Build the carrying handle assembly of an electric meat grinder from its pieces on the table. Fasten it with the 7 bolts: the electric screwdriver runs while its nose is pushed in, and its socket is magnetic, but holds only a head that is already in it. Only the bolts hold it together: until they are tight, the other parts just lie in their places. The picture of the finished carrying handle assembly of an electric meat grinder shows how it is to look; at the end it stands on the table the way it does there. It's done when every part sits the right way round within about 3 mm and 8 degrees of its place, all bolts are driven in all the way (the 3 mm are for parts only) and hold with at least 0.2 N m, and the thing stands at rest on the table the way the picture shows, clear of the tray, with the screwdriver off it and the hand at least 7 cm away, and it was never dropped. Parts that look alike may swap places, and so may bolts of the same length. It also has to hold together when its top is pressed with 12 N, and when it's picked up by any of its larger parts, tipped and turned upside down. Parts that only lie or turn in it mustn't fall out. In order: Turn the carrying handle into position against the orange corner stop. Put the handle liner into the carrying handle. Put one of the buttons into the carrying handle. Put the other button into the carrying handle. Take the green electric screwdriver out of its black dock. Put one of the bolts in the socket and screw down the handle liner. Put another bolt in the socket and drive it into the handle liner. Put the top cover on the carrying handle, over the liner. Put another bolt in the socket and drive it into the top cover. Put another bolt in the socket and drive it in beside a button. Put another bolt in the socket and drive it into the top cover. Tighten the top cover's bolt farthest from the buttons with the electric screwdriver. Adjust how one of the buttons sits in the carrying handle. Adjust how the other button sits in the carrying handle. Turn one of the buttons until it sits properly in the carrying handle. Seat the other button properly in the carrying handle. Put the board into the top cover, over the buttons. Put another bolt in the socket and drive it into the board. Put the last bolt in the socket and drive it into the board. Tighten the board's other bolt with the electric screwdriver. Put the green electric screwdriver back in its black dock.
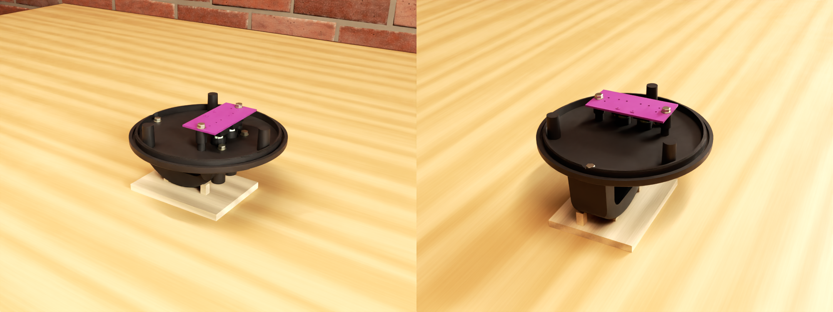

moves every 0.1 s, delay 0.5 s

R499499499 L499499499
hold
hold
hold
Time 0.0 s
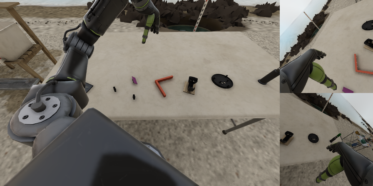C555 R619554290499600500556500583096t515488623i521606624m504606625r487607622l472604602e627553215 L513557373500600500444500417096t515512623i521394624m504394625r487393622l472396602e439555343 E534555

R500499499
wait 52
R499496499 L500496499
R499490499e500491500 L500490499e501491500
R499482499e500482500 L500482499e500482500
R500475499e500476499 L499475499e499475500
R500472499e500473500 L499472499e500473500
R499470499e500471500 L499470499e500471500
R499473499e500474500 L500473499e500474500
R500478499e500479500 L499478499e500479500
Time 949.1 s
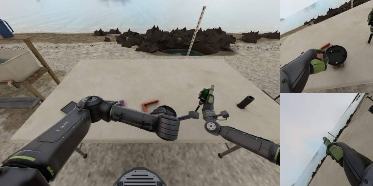C545 R588604361445484582584489553000t564596580i522564594m505554586r488552582l470555581e626582254 L531617315525597506522500403000t533422594i529390622m506459564r490462559l478462555e452580309 E500545

Ri500498498m500499497l501499499
Ri500498498m500499497r500499498
Rm500499497
Ri500498498m500499497r500499498l500499499
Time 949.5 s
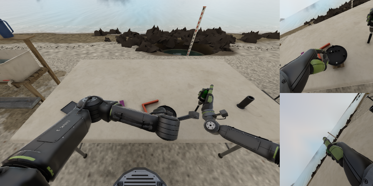C545 R587604362445485582584489554000t564596580i522560590m505552585r488550581l470553579e625582254 L531617315525597506522500403000t533422594i529390622m506459564r490462559l478462555e452580309 E500545

Rm500499497
Ri500498498m500499497r500499497
R498498499m500499497l500499499
R498496499i500498498m500499497
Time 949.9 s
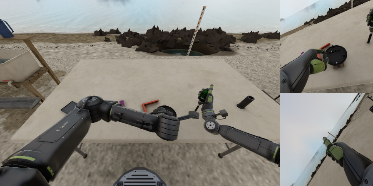C545 R587604362445485582584489554000t565596580i522559589m505551584r488549581l471552579e625582254 L531617315525597506522500403000t533422594i529390622m506459564r490462559l478462555e452580309 E500545

R499493499i500498498m500499497r500499497
R499490499i500498498m500499497l500499499
R499488499i500498498m500499497
R500486499i500498498m500499497r500499497
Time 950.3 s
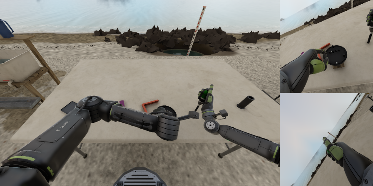C545 R587604362445485582584489554000t565595580i522557589m505550583r488548580l471551578e625582254 L531617315525597506522500403000t533422594i529390622m506459564r490462559l478462555e452580309 E500545

R498483499500499499500m500499497l500499499
R493479498500497499500i500498498m500499497
R487473496500496499500i501498498m500499497r500499497
R482467494500494499500m500499497
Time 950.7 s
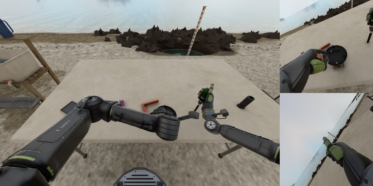C545 R587602362446484582584490554000t565596579i522556588m505548582r488547579l471550578e626581254 L531617315525597506522500403000t533422594i529390622m506459564r490462559l478462555e452580309 E500545

R479462494500492499500i500498498m500499496
R478459494500492498500i500498498r500499497
R479461495500492498500i500498497
R481465495500492499500m500499496
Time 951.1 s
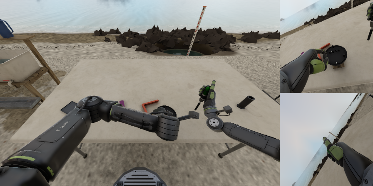C545 R584594361443484580582490556000t565596579i522555587m505547581r488545578l471549577e628577253 L531617315525597506522500403000t533422594i529390622m506459564r490462559l478462555e452580309 E500545

R486473496500494499500r500500497
R491482497501497499500i500498497r500500497l500499499
R494491499m500500496r500500497
R497496499500499499500
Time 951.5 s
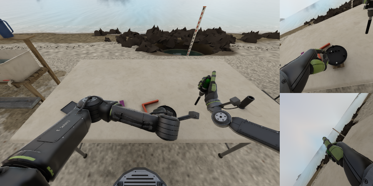C545 R575578359434485573575488565000t566595579i522553586m505545580r488544578l471549577e630570251 L531617315525597506522500403000t533422594i529390622m506459564r490462559l478462555e452580309 E500545

Rm500500496r500500497l500499499
Rm500500496
Rr500500497
Ri500499497m500500496l500499499
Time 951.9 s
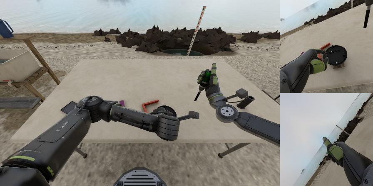C545 R571570358430485569571487569000t565595579i522552585m505544579r489543577l471548577e631568251 L531617315525597506522500403000t533422594i529390622m506459564r490462559l478462555e452580309 E500545

Rr500500497
Rm500500496
Ri500499497r500500497
Rm500500496l500499499
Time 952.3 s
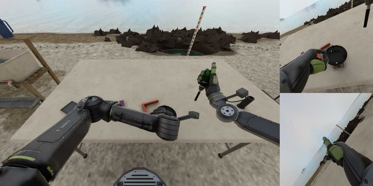C545 R571570358429485569570487570000t565595579i522551585m505543578r489542576l471548576e631568250 L531617315525597506522500403000t533422594i529390622m506459564r490462559l478462555e452580309 E500545

Rr500500497
Ri500499497
Rm500500496r500500496
hold
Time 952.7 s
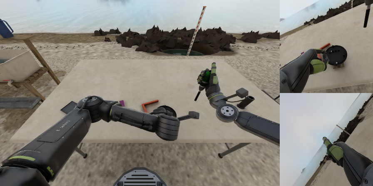C545 R571570358429485569570487570000t565595579i522551585m505543578r489541576l471547576e631568250 L531617315525597506522500403000t533422594i529390622m506459564r490462559l478462555e452580309 E500545

Ri500499497l500499499
hold
hold
Ri500499497m500500496
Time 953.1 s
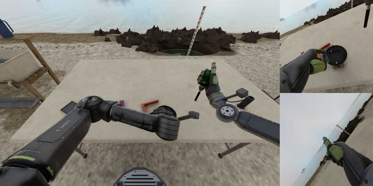C545 R571570358429485569570487570000t565595579i522550584m505542577r489541575l471546575e631568250 L531617315525597506522500403000t533422594i529390622m506459564r490462559l478462555e452580309 E500545

hold
Rr500500496
Ri500499497
Rl500499499
Rm500500496
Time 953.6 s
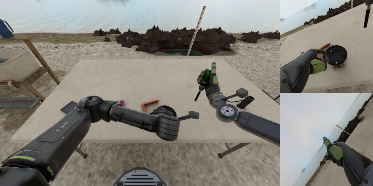C545 R571570358429485569570487570000t565595579i522550584m505542577r489540575l471545575e631568250 L531617315525597506522500403000t533422594i529390622m506459564r490462559l478462555e452580309 E500545

Ri500499497
hold
hold
Ri500499497m500500496
